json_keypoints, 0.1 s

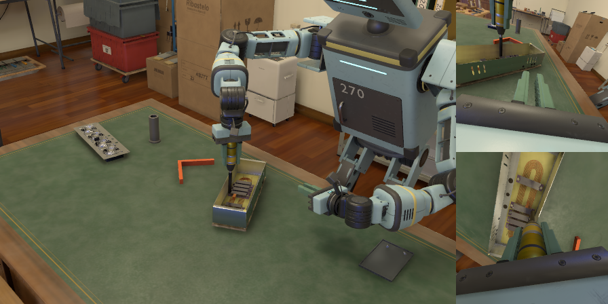R 580 -169 145, 2 2 -100, 89 -46 0, 32. L 500 62 115, -17 -97 -17, -99 17 0, 12. Base. Camera 1550 775 918, -62 -62 -48, -71 70 2
{"right": {"points": [577.6, -172.0, 264.8, 556.3, -157.2, 144.7, 602.9, -181.2, 145.0]}, "left": {"points": [519.8, 178.5, 136.0, 484.0, 64.8, 115.0, 515.6, 59.4, 115.1]}, "base": [0.0, 0.0, 0.000]}

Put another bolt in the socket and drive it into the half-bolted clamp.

{"right": {"points": [577.8, -172.5, 259.8, 570.6, -164.6, 139.9, 588.7, -173.9, 139.9]}, "left": {"points": [520.3, 178.6, 135.7, 484.4, 64.8, 114.9, 516.1, 59.4, 115.1]}, "base": [0.0, -0.2, 0.000]}
